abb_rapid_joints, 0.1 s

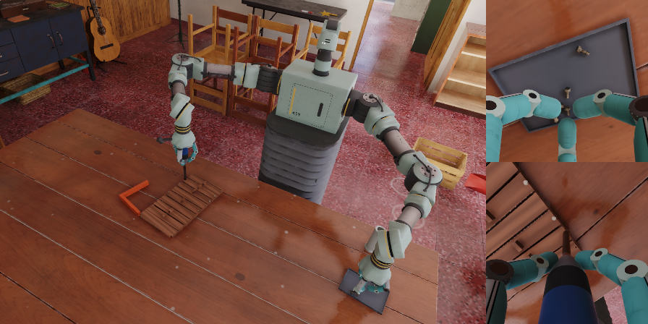R joints 103 66 -111 108 -118 96 -4, 444 -386 125, -1 -1 -100, -96 -27 1, 21, tips 0 -18 146, 16 9 146, -17 8 146. L joints 79 47 -91 63 -121 94 81, 579 417 32, 0 0 -100, -5 100 0, 14, tips 0 15 132, 13 -8 133, -12 -7 132. Torso joints 317. Base. Camera 1289 244 997, -71 -30 -64, -45 89 8
T_ROB_R: MoveAbsJ [103.2,65.9,-111.0,107.8,-117.5,96.4,-4.1], vmax, fine, tool0;
T_ROB_R: g_MoveTo 21.1;
T_ROB_R: Set_thumb [0.0,-18.5,145.8];
T_ROB_R: Set_index [16.5,8.5,146.0];
T_ROB_R: Set_middle [-16.8,8.1,145.9];
T_ROB_L: MoveAbsJ [78.8,47.1,-90.9,62.9,-120.8,93.6,80.9], vmax, fine, tool0;
T_ROB_L: g_MoveTo 13.6;
T_ROB_L: Set_thumb [0.0,15.2,132.5];
T_ROB_L: Set_index [12.9,-7.7,132.8];
T_ROB_L: Set_middle [-12.4,-7.0,132.4];
Set_torso [316.7];
Set_base [0.0,0.0,0.0];

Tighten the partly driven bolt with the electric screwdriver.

T_ROB_R: MoveAbsJ [103.1,65.8,-111.0,107.7,-117.6,96.4,-4.0], vmax, fine, tool0;
T_ROB_R: g_MoveTo 6.1;
T_ROB_R: Set_thumb [-1.0,-0.4,136.3];
T_ROB_R: Set_index [-12.2,1.0,128.0];
T_ROB_R: Set_middle [9.2,-10.8,124.9];
T_ROB_L: Set_thumb [0.0,15.1,132.5];
T_ROB_L: Set_index [13.1,-7.4,132.4];
T_ROB_L: Set_middle [-12.4,-7.5,132.0];
Set_base [0.0,-0.1,0.0];
